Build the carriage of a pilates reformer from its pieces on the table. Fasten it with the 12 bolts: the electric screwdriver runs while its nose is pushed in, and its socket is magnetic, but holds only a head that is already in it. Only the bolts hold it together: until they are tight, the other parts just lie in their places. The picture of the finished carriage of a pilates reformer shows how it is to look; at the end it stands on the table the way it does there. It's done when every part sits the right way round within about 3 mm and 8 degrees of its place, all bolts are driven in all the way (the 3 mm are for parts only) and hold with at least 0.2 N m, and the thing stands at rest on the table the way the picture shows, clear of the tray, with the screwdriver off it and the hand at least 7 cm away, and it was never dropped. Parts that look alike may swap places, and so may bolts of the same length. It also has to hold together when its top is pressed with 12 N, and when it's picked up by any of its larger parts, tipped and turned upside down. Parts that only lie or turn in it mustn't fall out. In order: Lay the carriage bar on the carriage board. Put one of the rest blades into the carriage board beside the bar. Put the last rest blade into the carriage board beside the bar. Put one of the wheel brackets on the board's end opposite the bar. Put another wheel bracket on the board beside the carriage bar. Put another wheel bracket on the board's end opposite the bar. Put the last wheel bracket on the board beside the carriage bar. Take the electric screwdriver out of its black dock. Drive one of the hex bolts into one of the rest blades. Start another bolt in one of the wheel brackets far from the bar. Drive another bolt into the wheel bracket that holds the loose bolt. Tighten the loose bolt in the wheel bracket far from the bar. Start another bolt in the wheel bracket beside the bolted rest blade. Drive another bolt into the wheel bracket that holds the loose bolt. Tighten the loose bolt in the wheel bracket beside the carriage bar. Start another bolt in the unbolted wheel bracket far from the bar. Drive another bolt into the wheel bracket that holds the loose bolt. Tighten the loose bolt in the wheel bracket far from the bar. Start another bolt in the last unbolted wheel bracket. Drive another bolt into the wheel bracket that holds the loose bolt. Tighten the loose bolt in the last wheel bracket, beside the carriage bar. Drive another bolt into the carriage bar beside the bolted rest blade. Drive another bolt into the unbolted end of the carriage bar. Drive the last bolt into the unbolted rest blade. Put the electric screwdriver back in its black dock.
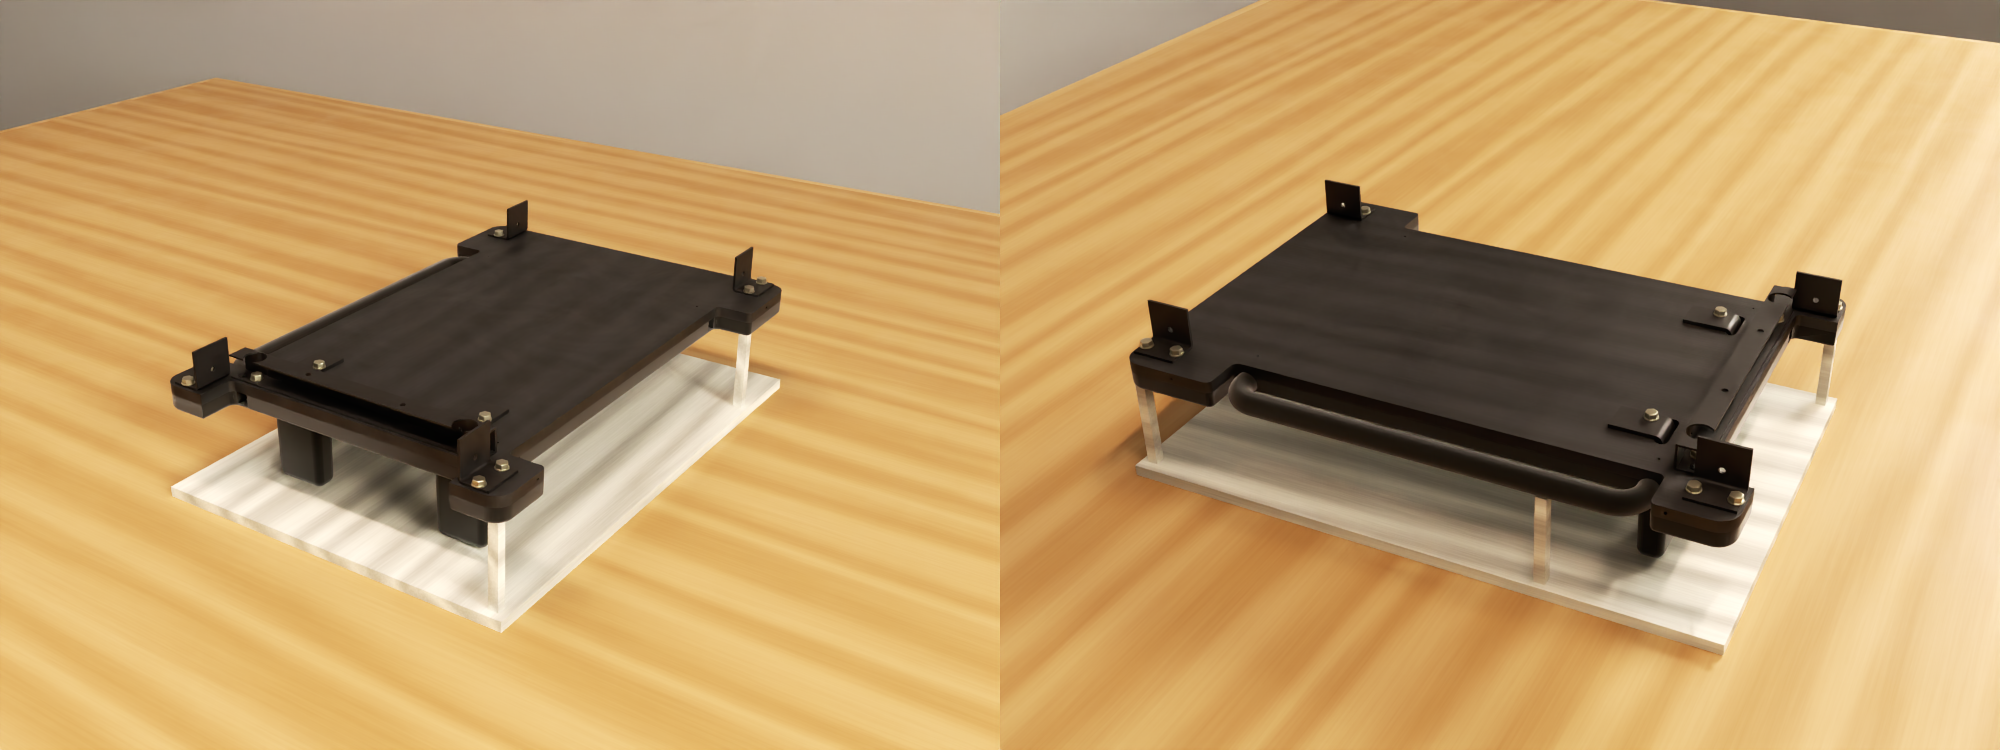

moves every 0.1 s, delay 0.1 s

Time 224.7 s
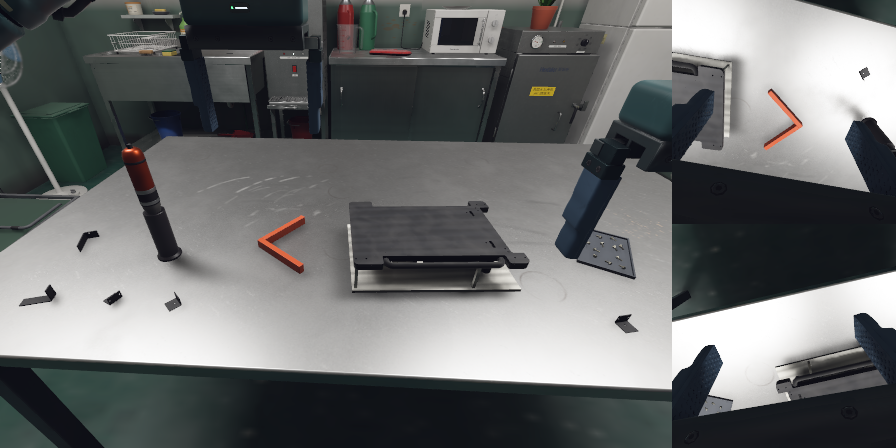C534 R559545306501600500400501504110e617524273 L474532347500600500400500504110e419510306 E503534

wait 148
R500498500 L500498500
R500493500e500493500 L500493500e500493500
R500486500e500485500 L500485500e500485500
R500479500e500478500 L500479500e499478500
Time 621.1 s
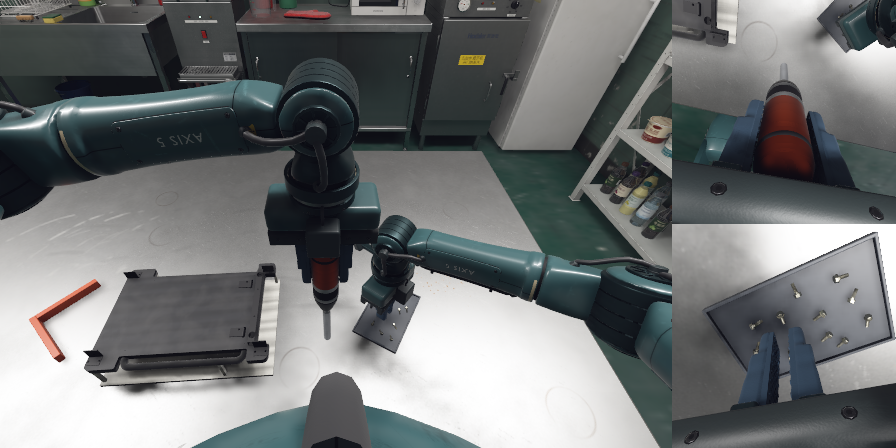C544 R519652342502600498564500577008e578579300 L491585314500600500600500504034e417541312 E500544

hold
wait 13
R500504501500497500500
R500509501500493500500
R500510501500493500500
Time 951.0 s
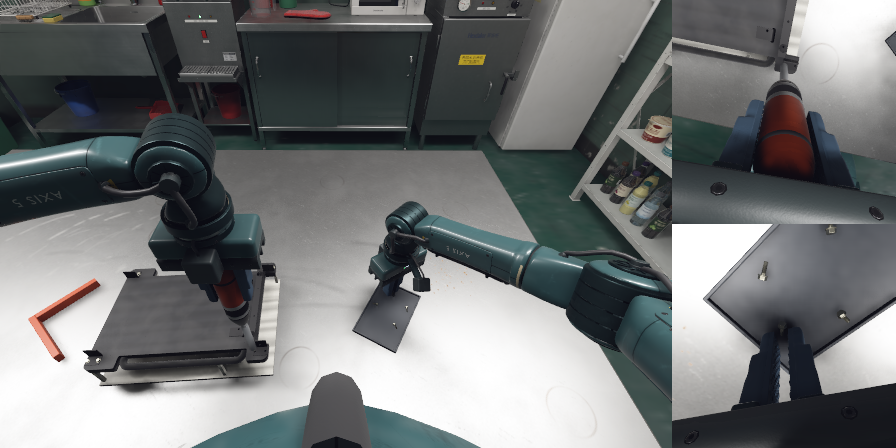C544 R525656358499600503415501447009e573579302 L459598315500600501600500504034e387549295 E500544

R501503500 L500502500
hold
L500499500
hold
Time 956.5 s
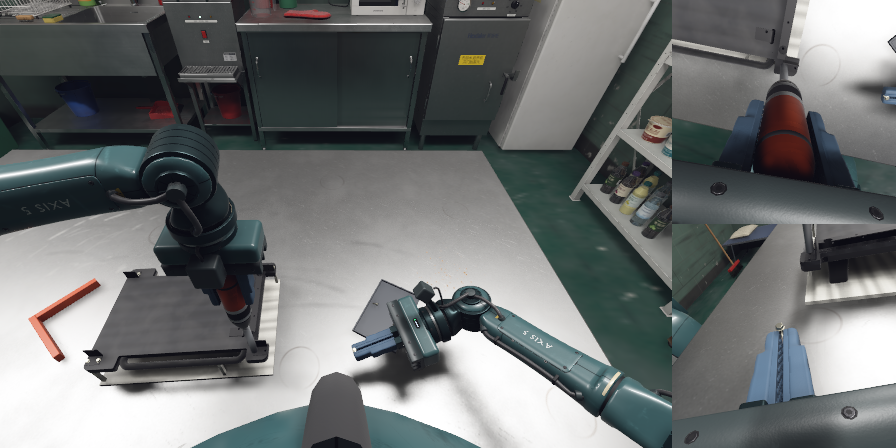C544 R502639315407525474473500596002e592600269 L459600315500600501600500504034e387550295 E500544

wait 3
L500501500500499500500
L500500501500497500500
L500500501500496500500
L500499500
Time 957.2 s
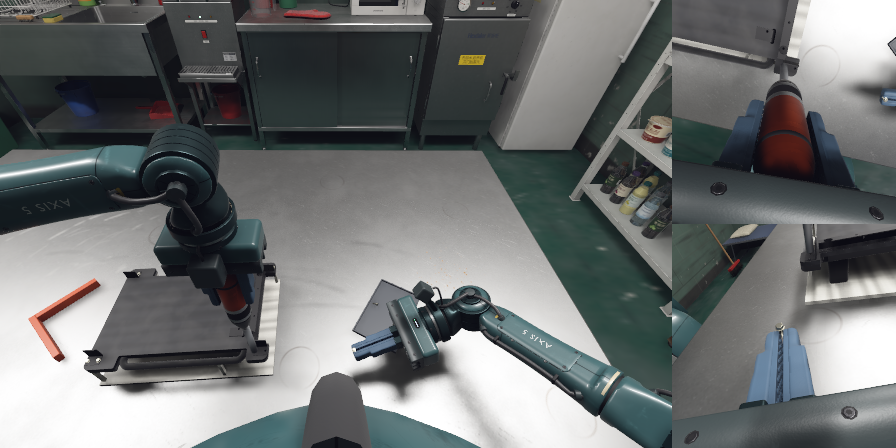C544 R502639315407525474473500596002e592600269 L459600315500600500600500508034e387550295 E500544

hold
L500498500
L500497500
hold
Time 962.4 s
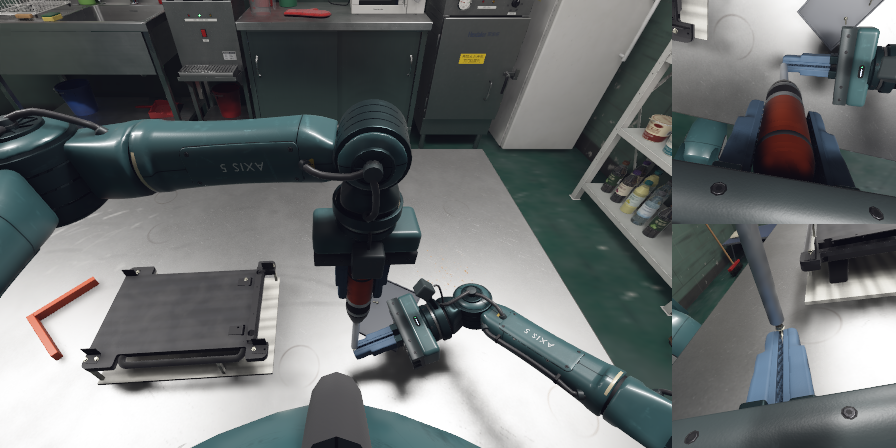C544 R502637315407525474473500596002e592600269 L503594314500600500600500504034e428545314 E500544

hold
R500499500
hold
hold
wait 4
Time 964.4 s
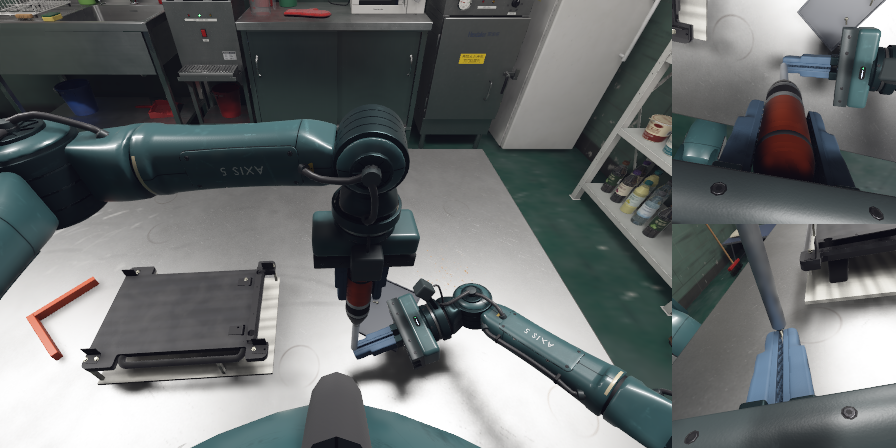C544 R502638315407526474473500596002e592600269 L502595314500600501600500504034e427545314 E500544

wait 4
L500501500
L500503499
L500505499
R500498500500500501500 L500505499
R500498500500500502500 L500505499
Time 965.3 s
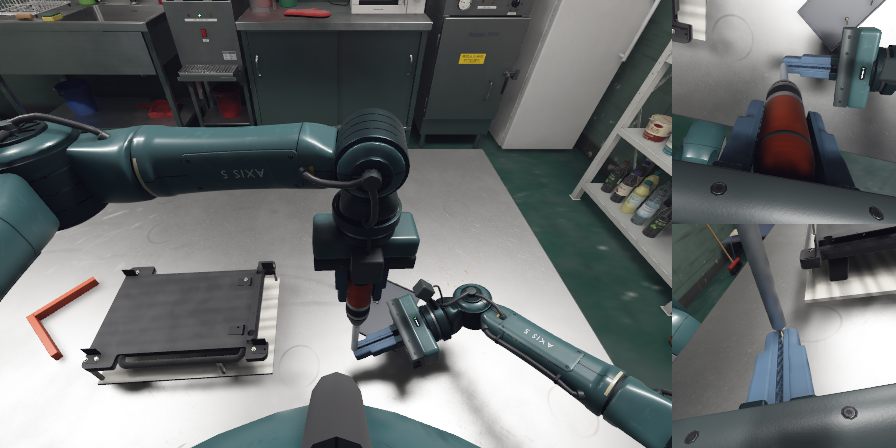C544 R502638315407526474473500596002e592600269 L502596314500600501600500504034e427546314 E500544

R500497500499500504500
R499496500498500507500 L500503499
R499496500498500510500 L500503500
R499496500497500512500
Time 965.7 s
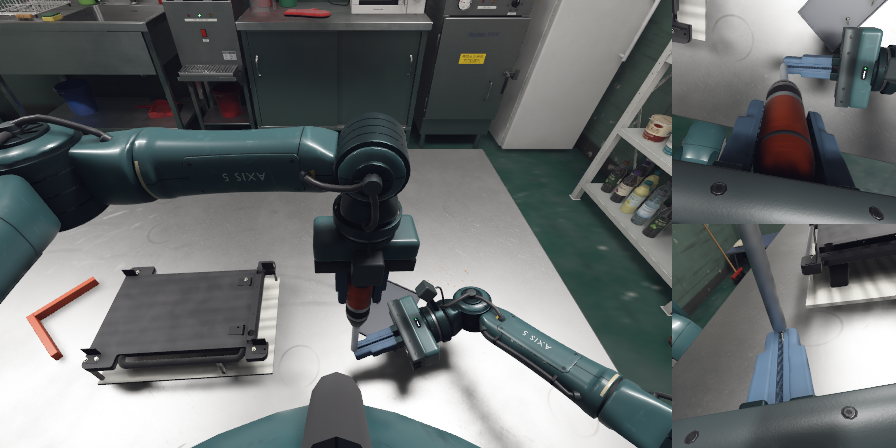C544 R502637315405517474473499596002e590602268 L502596314500600501600500504034e428546314 E500544

R499497499497500512500
R498496500497500511500
R498496500498500510500
hold
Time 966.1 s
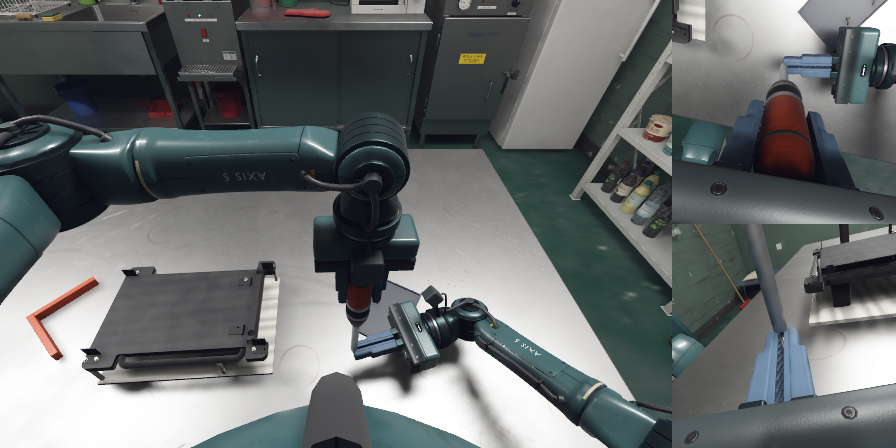C544 R501637315404502474474499596003e585605268 L502596314500600501600500505034e428546314 E500544

R500497500499500503507
hold
R499498499 L500502499
R500498499500499501500 L500501500
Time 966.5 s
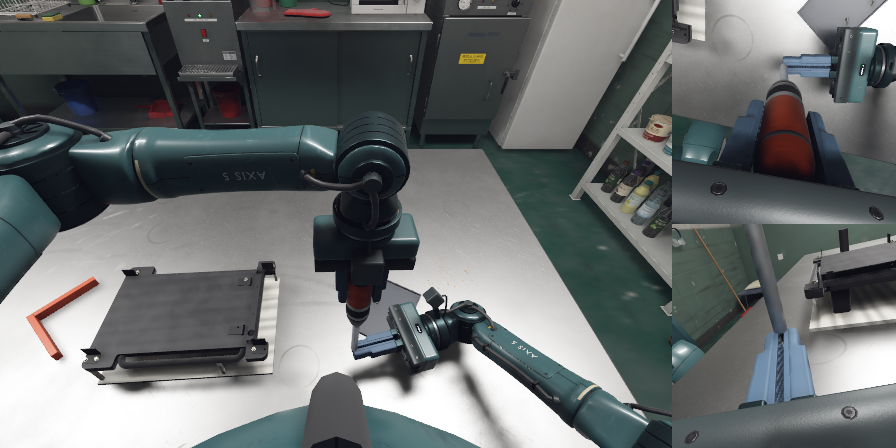C544 R501637315403499474474499597003e584605268 L502596314500600501600500505034e428546314 E500544

L500499501
R500498500 L500498501
L500498501
L500499500
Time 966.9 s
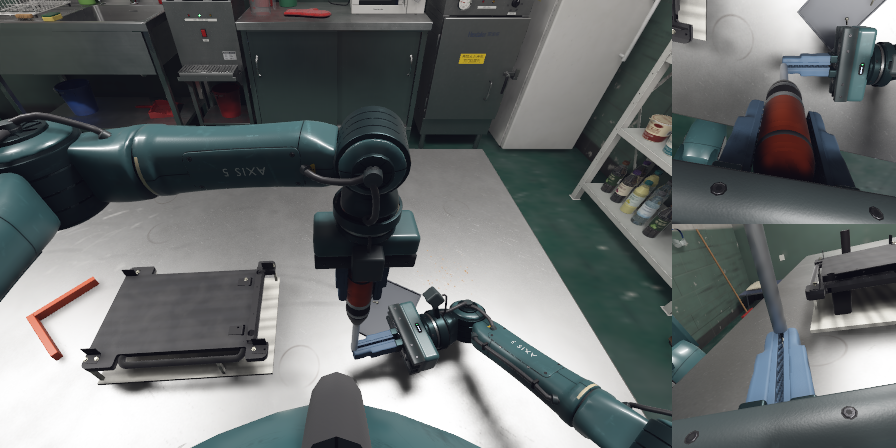C544 R501636315404500473473499596002e584605268 L503595314500600500600500504034e428545314 E500544

R500500500500500500507
hold
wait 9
R500500500500500500514
R500500500500500500509
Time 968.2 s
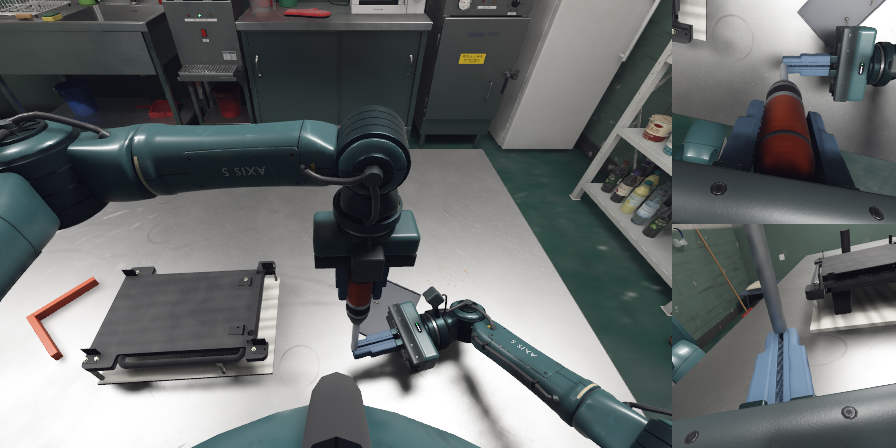C544 R501636315404500473473499596002e584605268 L502595314500600500600500504034e428546314 E500544

hold
hold
hold
hold
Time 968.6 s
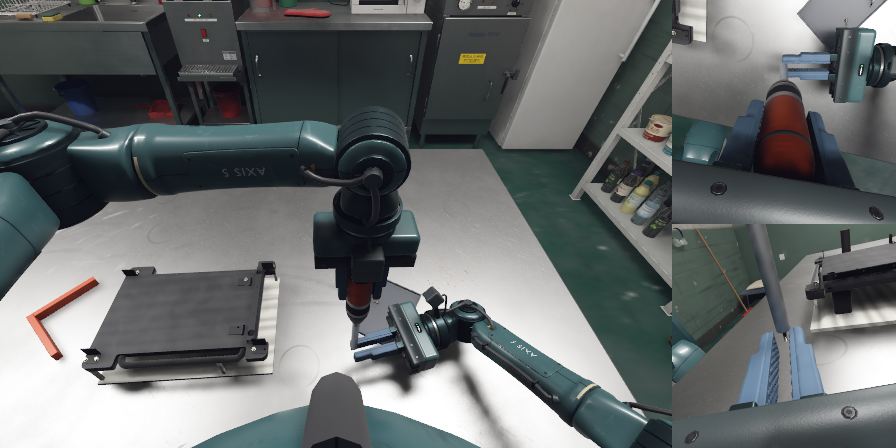C544 R501636315404500473473499596011e584605268 L502595314500600501600500504034e428546314 E500544

hold
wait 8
R503500500 L499497500
R511500503 L498491500
R516496509498498498500 L493487500
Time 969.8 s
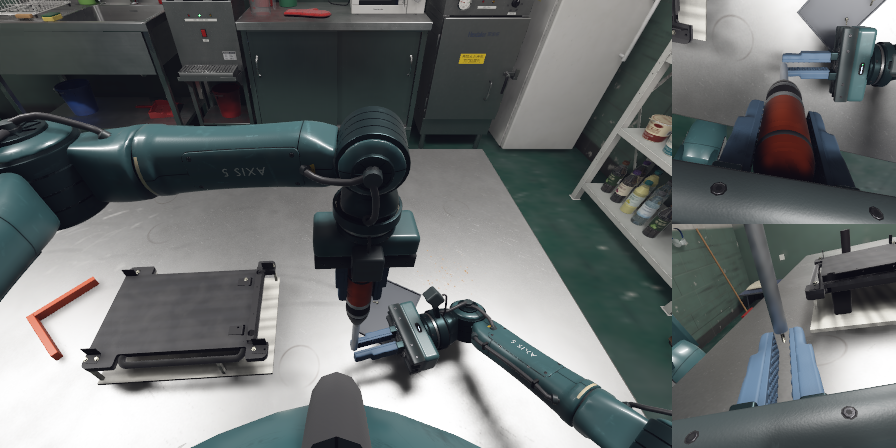C544 R502636315404500473473499596011e585605268 L502594314500600500600500504034e427545314 E500544

R512487519495493492500 L480489500
R505479528491489486500 L468491501
R498474532488488481500 L460492502
R496472533487489476500 L456493501
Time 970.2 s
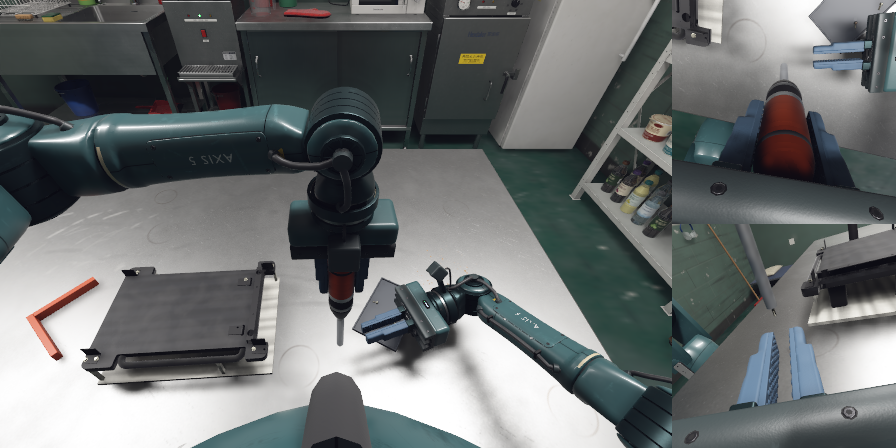C544 R506630324408510462463513592011e583596283 L492590314500600501600500504034e415543312 E500544

R497473533487492471500 L454493501
R500477531487495467500 L454492501
R503482526488499466500 L459494501
R506488520490502466503 L469498500
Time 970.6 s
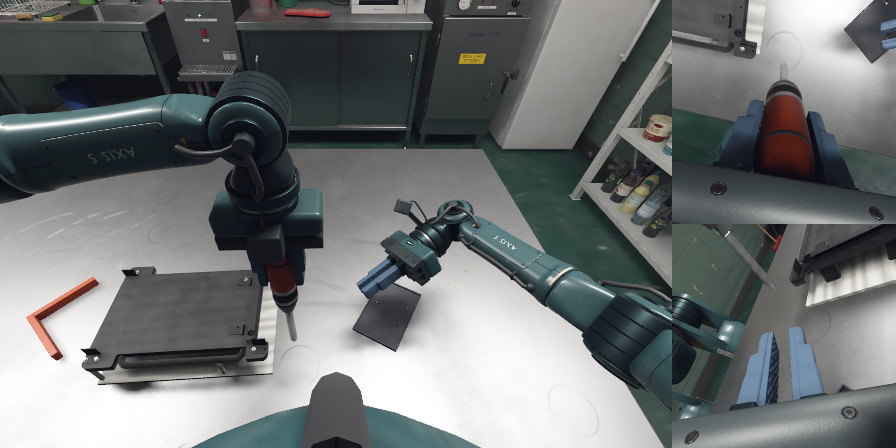C544 R505620338424539448468546583011e576580300 L473587315500600501600500504034e398543304 E500544

R509493516493506465500 L483504500
R510498512495509465497 L494507500
R511504508497512466500 L500505499
R512508504500515467500
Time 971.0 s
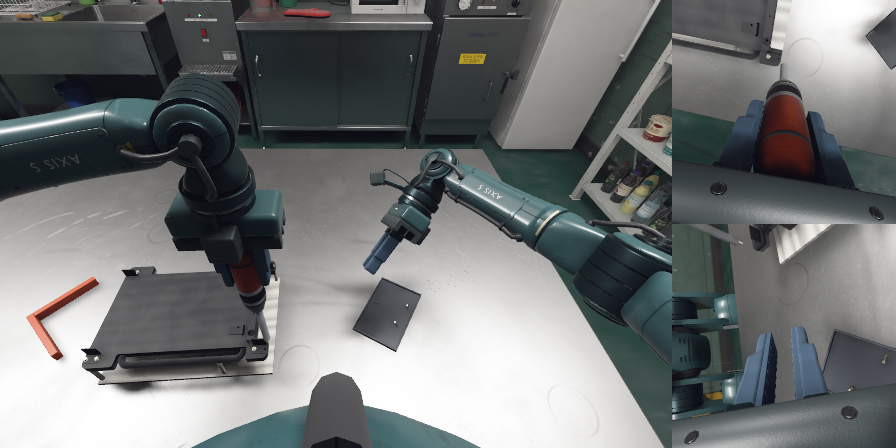C544 R509618345447569450505562578011e574569307 L466589315500600500600500504034e393544301 E500544

R514512500502518468500 L500499500
R517518495504521468500
R519526488507526466500
R521532483511530467503
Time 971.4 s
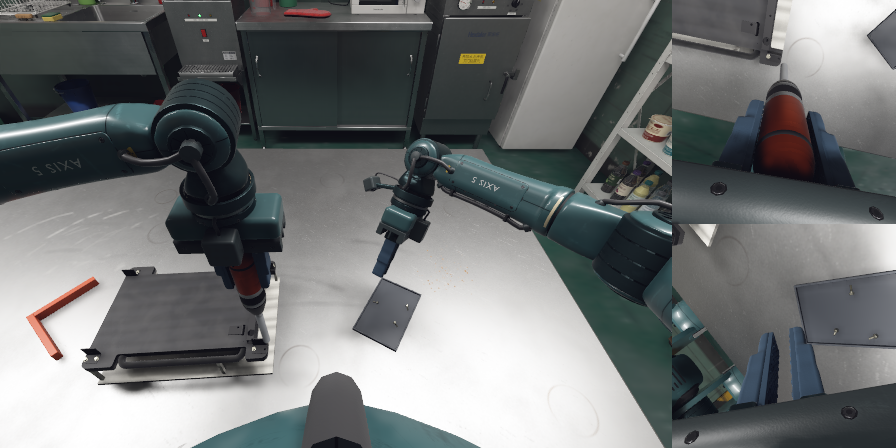C544 R516625344475590465555543572011e580565307 L466590315500600500600500504034e393544301 E500544

R522535478515532473500
R520535478517529481500
R514533484513521490497
R507530491508513496500
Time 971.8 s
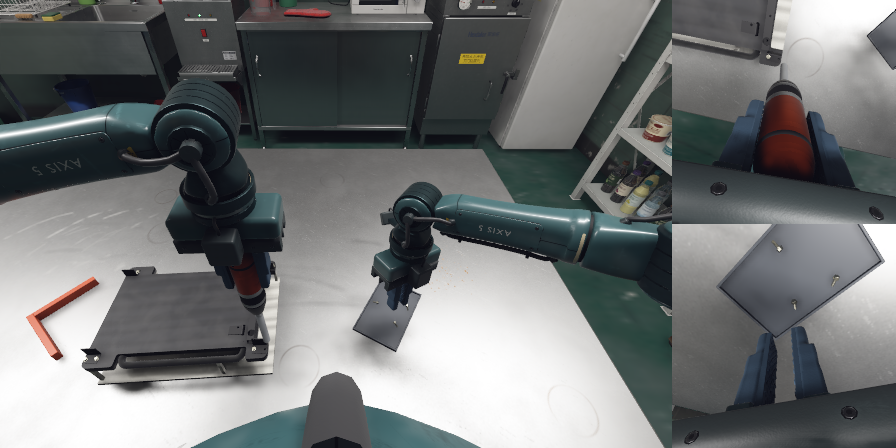C544 R524638337498599490587507548014e587565303 L466590315500600500600500504034e393544301 E500544

R502525497504506498500
R500518499
R500509500
hold
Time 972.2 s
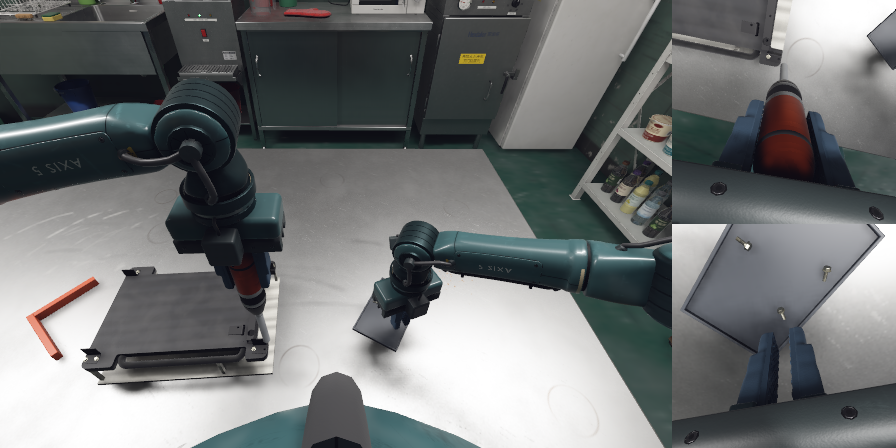C544 R526649335501600498593500537011e588570301 L466590315500600500600500504034e393544301 E500544

R500500500500500500503
hold
R500500500500500500497
hold
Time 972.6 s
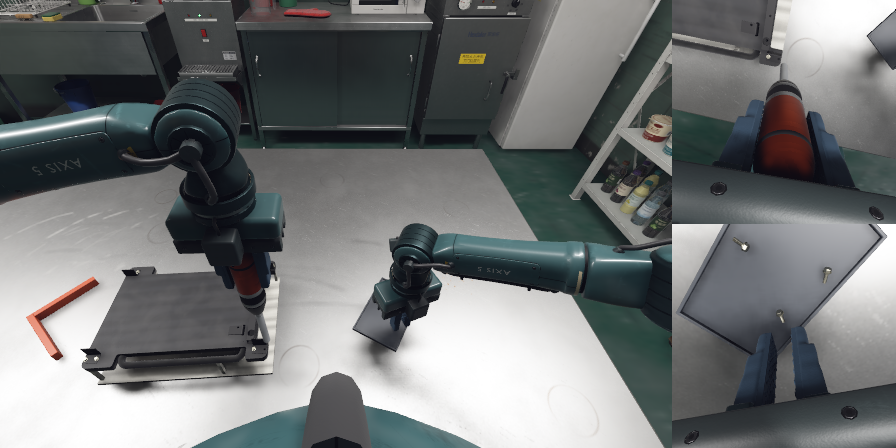C544 R526650335501600498593500537014e588570301 L466590315500600500600500504034e393544301 E500544

hold
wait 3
R500499500500500500503
hold
R500500500500500500497
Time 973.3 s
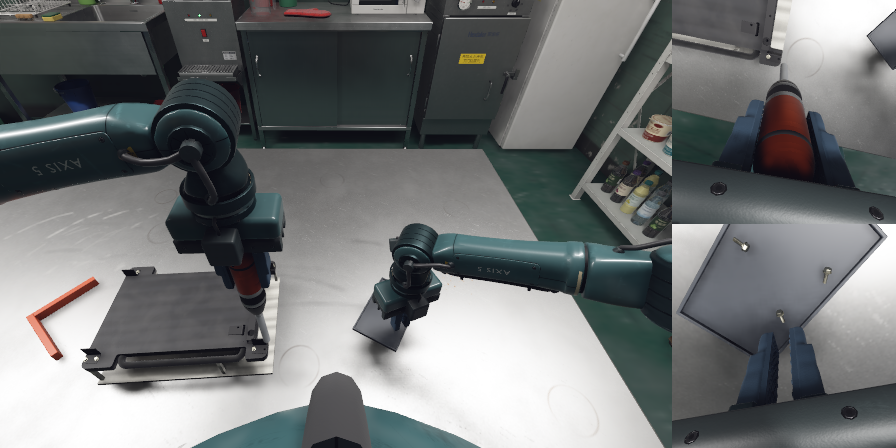C544 R526649335501600498593500538014e588570301 L466590315500600500600500504034e393544301 E500544

hold
hold
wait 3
R500500500500500500503
hold
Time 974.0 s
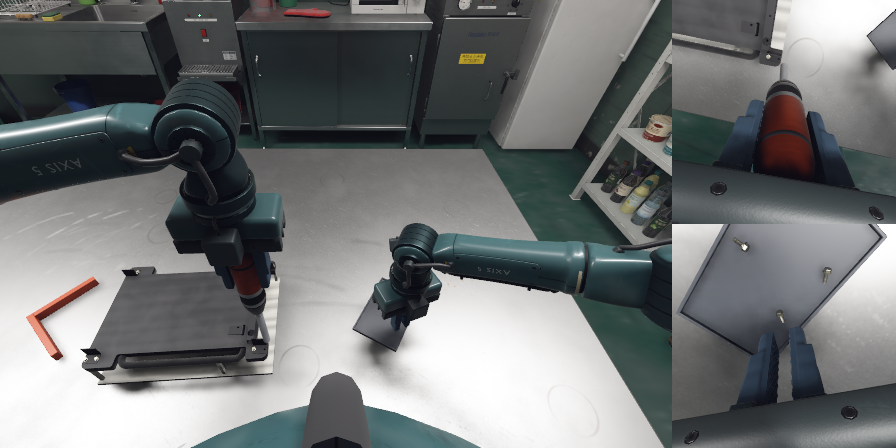C544 R526649335501600498593500537012e588570301 L466590315500600500600500504034e393544301 E500544

R500500500500500500497
R500500500500500500497
hold
hold
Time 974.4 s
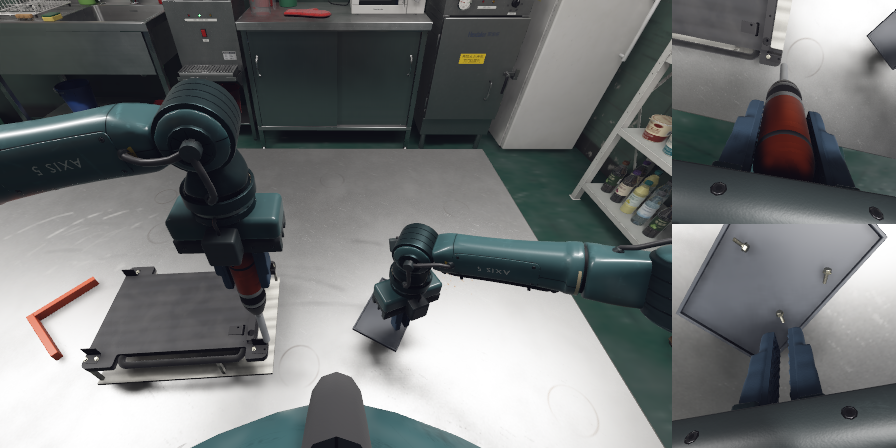C544 R526650335501600498593500537011e588570301 L466590315500600500600500504034e393544301 E500544

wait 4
R500499500500500500503
hold
R500500500500500500497
hold
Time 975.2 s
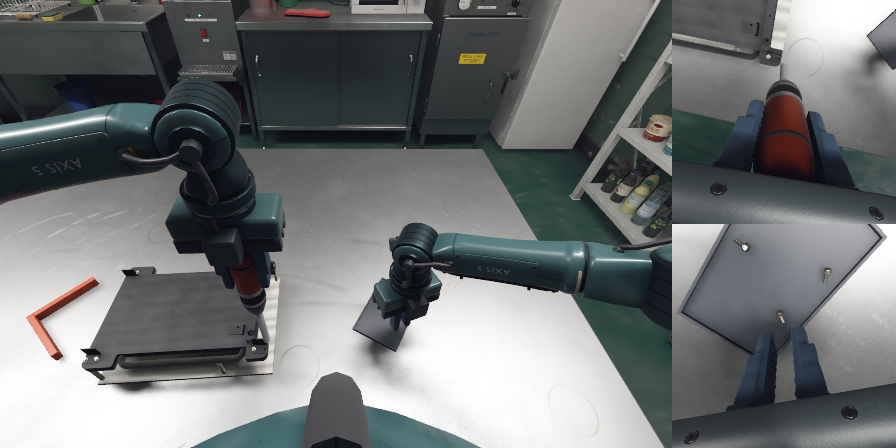C544 R526649335501600498593500537013e588570301 L466590315500600500600500504034e393544301 E500544

hold
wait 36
R499501501500499500500 L499500500
R498504504500495500500 L495503501
R497508507500492500504 L492507501
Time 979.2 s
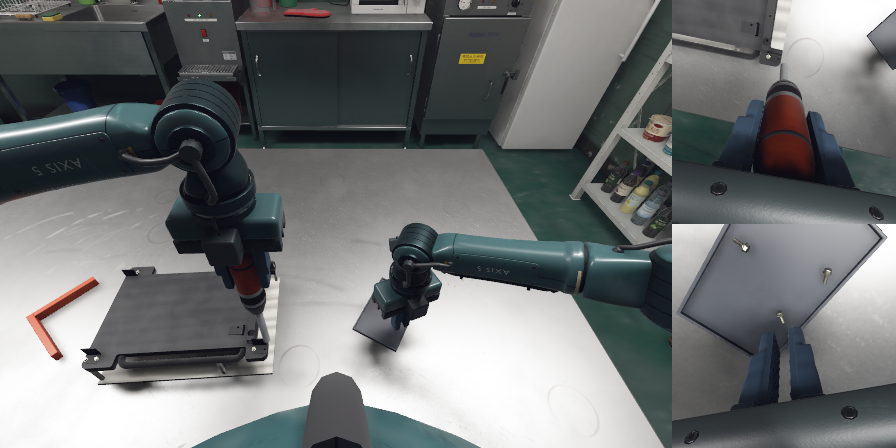C544 R526650335501600498592500539010e587571301 L466590315500600500600500504034e392544300 E500544

R497510508500492500500 L494510501
R498509506500494500497 L498510500
R499507503 L499509499
R500505501500499500500 L500508499
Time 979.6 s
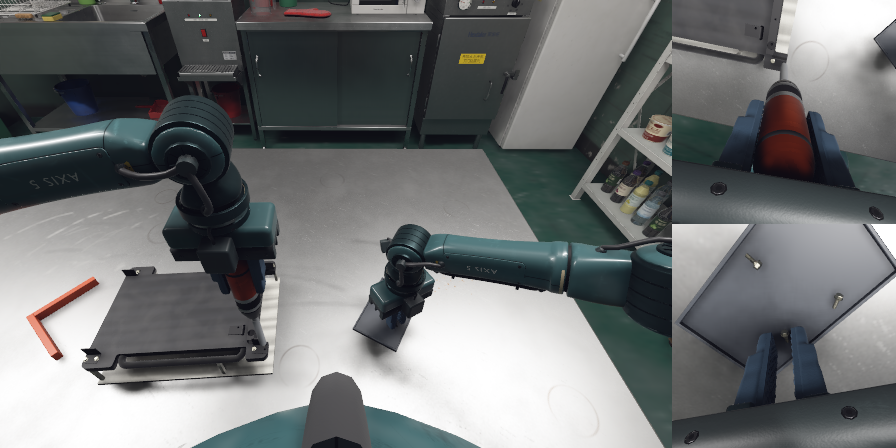C544 R525653338502600498588500548011e584572302 L464594315500600500600500504034e391546299 E500544

R500504501 L500506500
R500504500 L500504500
hold
hold
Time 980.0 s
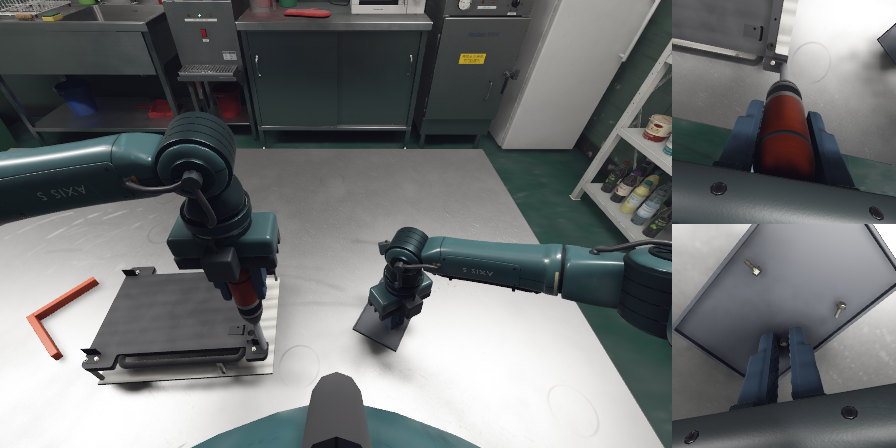C544 R525655338502600498587500549011e583573302 L464597315500600500600500504034e391548299 E500544

R500501500
hold
hold
hold
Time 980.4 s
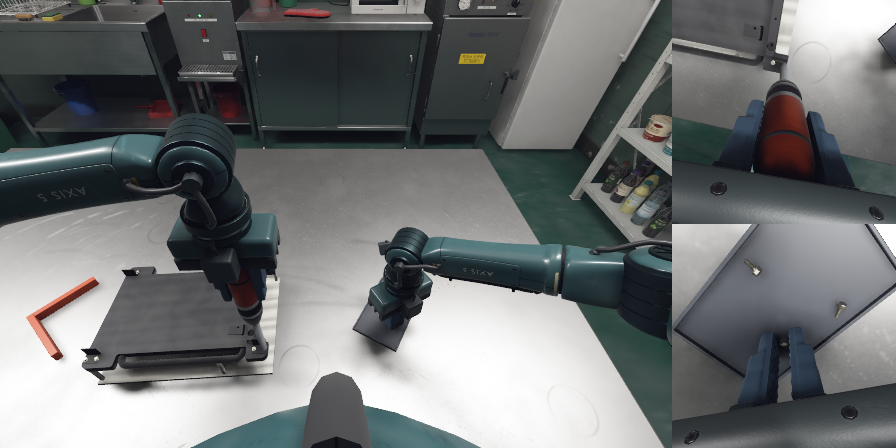C544 R525655338502600498587500549011e583573302 L464597315500600500600500504034e391548299 E500544

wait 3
L500499501
L500500501
hold
L500501500
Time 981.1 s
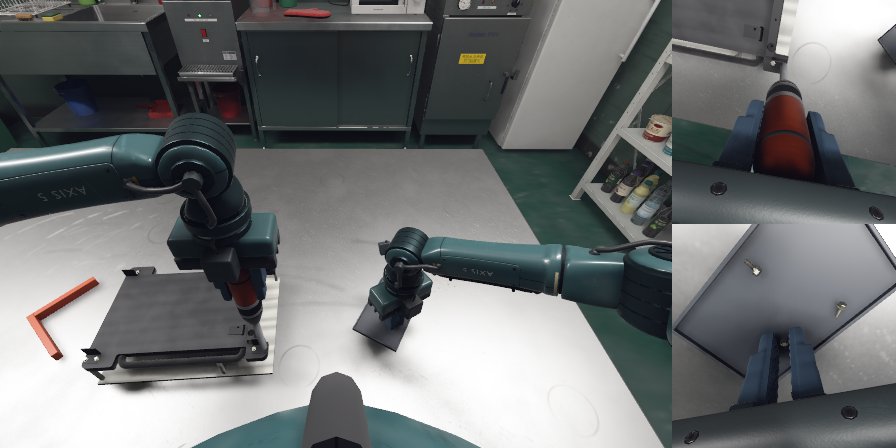C544 R525655338502600498587500549011e583573302 L464597315500600500600500504034e391548299 E500544

hold
hold
hold
hold
hold
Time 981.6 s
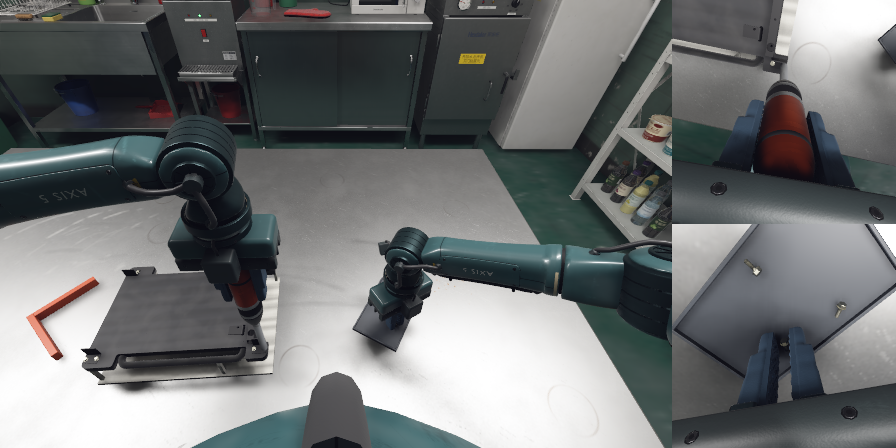C544 R525655338502600498587500549011e583573302 L464598315500600500600500504034e391548299 E500544

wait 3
R500501500500500500497
L500500500
R500501500500500500497 L500502500
L500503500
L500504499
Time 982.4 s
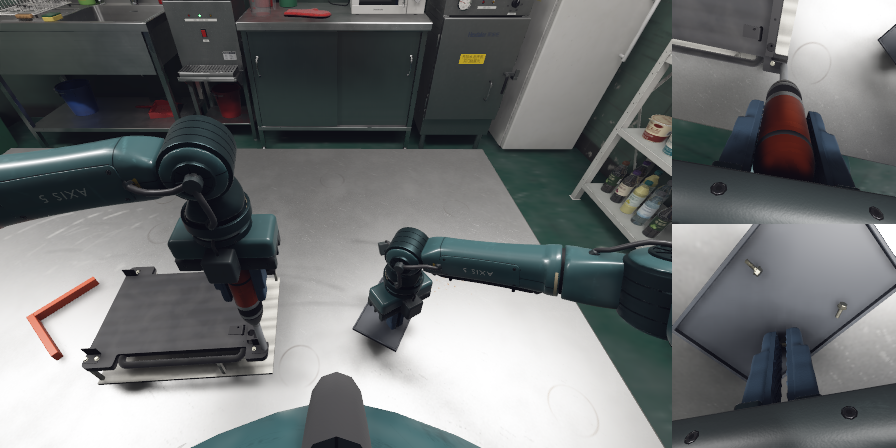C544 R525655339501600498587500549006e583573302 L464598315500600501600500504034e391548299 E500544

L500505499
L500505499
R500498500 L500505499
R500494500
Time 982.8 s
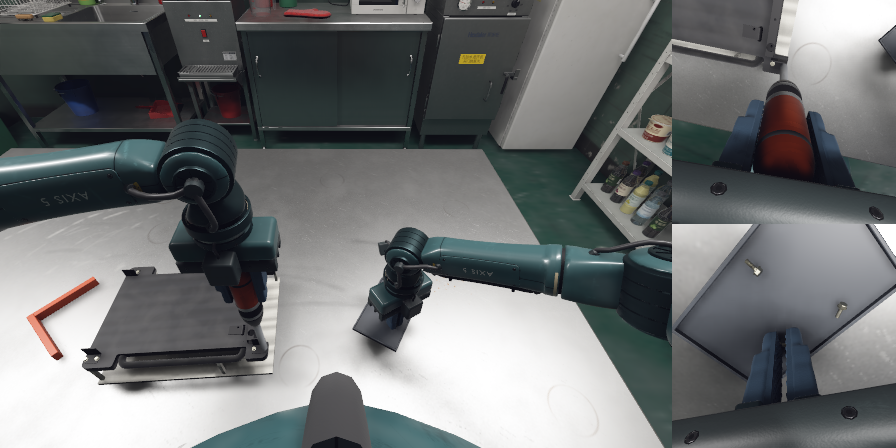C544 R525655339501600498587500549006e583573302 L464598315500600501600500504034e391549299 E500544

R497493502
R494497503
R494502503
R497504501
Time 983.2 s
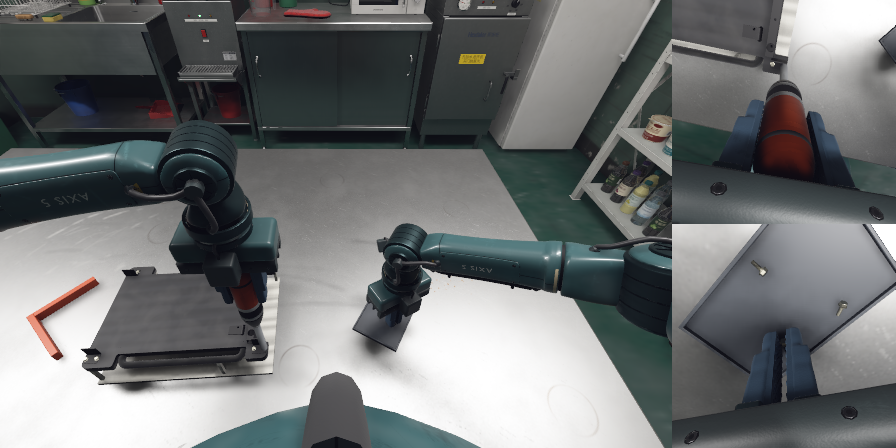C544 R523654339501600498587500549006e582572303 L464599315500600501600500504034e391549299 E500544

R499504500
R500504501500500500505 L500504500
hold
R500501500 L500504499
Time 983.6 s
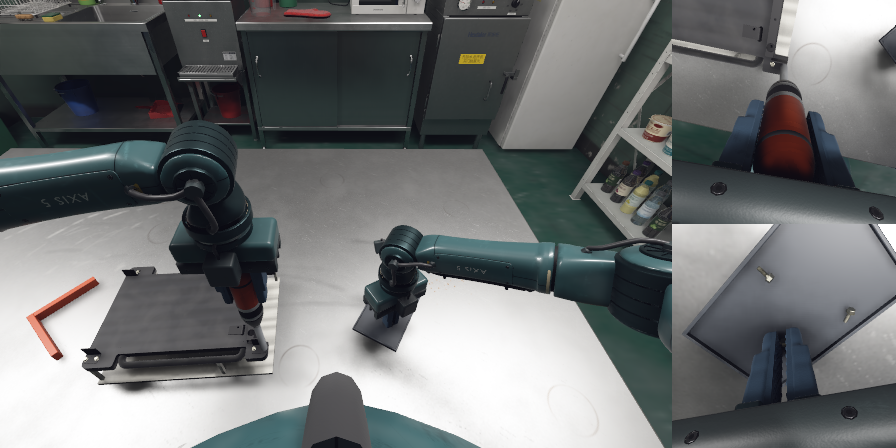C544 R523655339502600497587500549011e581573303 L464599315500600501600500504034e391549299 E500544

hold
L500504499
hold
hold
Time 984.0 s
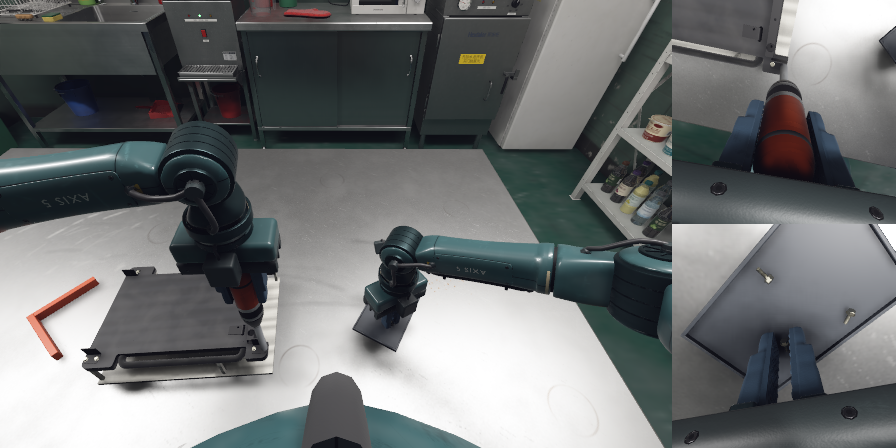C544 R523655339501600498587500549011e581573303 L464599315500600501600500504034e391549299 E500544

R501500498 L500504499
R503499495500500500503
R504499494500500500503 L500505499
R503500494500500500497
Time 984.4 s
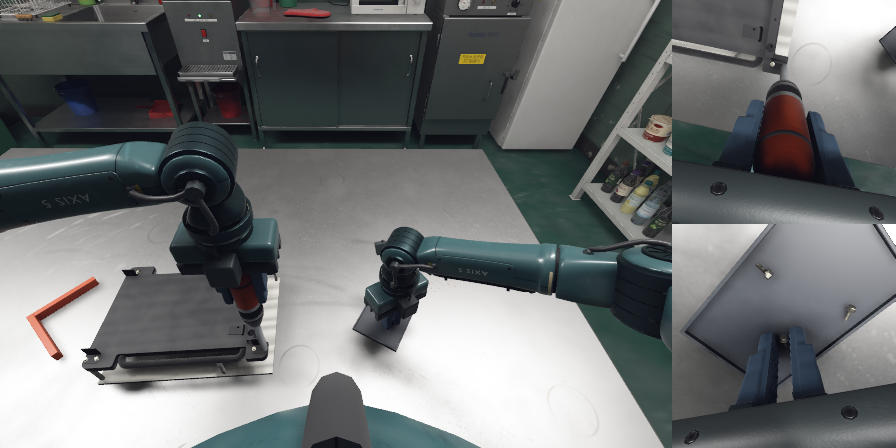C544 R523655338501600498587500549014e583573302 L464599315500600501600500504034e391549299 E500544

R502501496
R501502498
R500502500
hold
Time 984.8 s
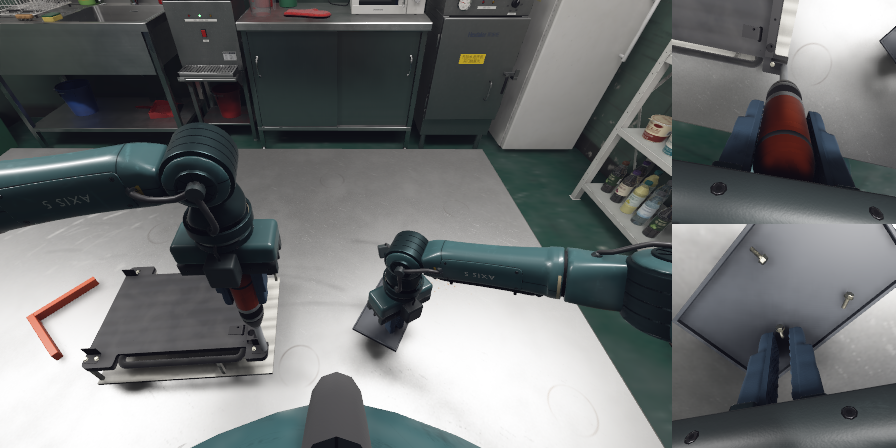C544 R524655336501600498587500549011e584573302 L464599315500600501600500504034e391549299 E500544

hold
R500502500500500500503
R500502500500500500503 L500505499
R500502500500500500497
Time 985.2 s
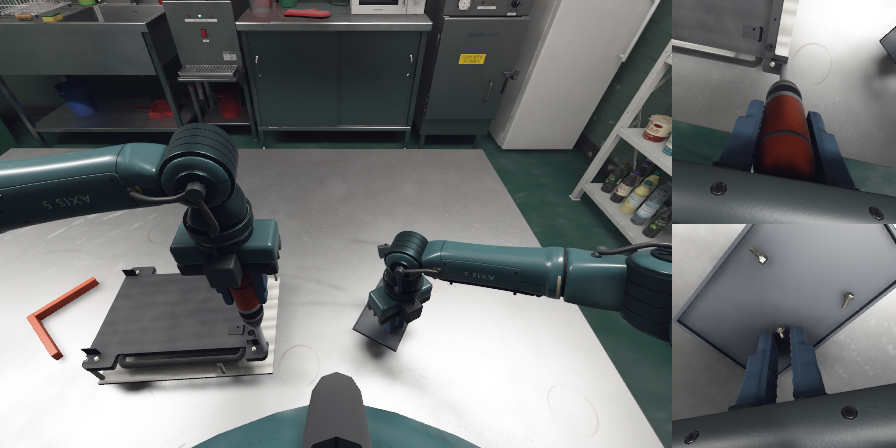C544 R524655337501600498587500549014e584573302 L464599315500600501600500504034e391549299 E500544

hold
hold
hold
hold
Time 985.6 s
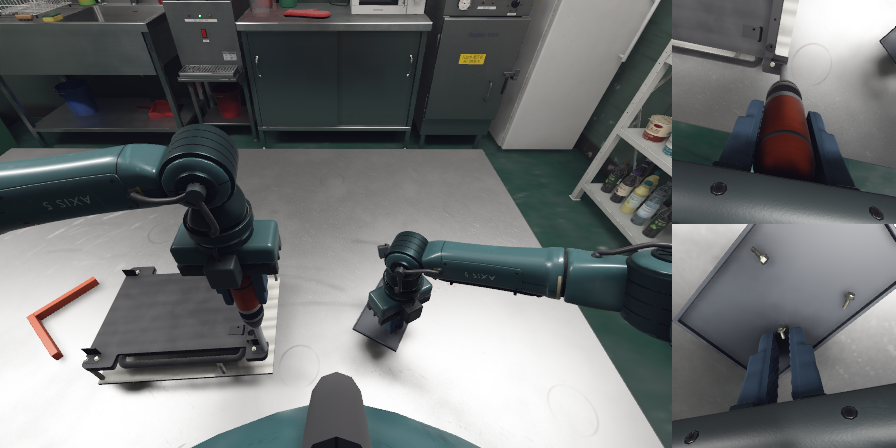C544 R524655337501600498587500549011e584573302 L464599315500600501600500504034e391549299 E500544

hold
R500501500500500500503
hold
hold
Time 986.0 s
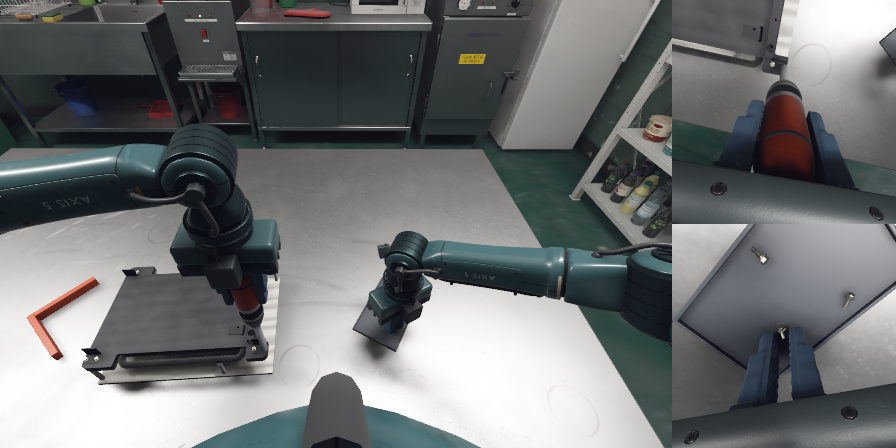C544 R524655337501600498587500549014e584573302 L464599315500600501600500505034e391549299 E500544

R500501500500500500497
hold
R500501500500500500497
hold
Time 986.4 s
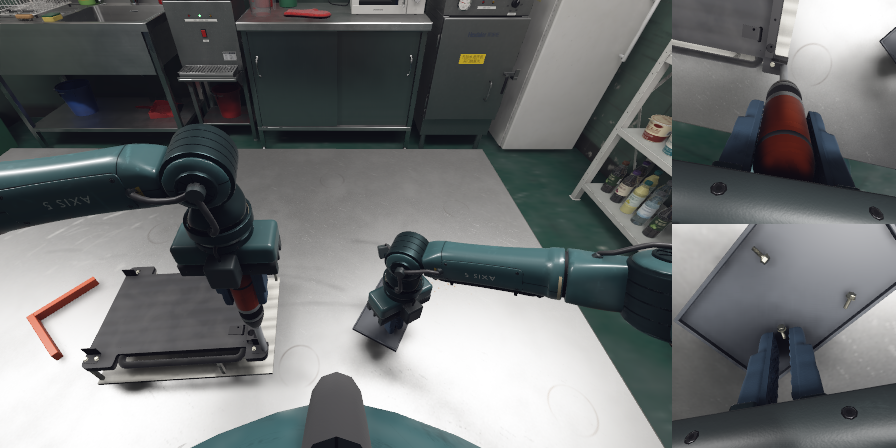C544 R524655336501600498587500549010e584573302 L464599315500600501600500505034e391549299 E500544

L500501500
L500498501
L500498500
R501501500499500499503
